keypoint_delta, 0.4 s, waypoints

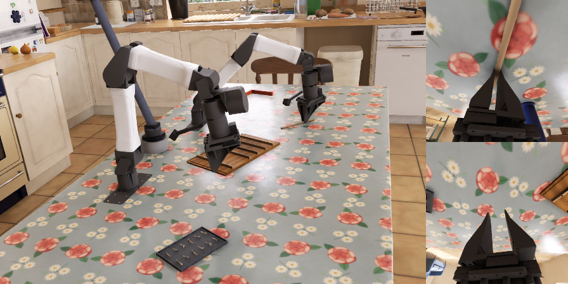R -38 534 1117, 18 98 -3, 1 3 100, 30. L 331 616 1671, 12 99 6, -45 0 89, 9. Camera 1389, -3 38 92, 100 7 0

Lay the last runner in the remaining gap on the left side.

R552523584540461438559481423 L500488500501501496497501504
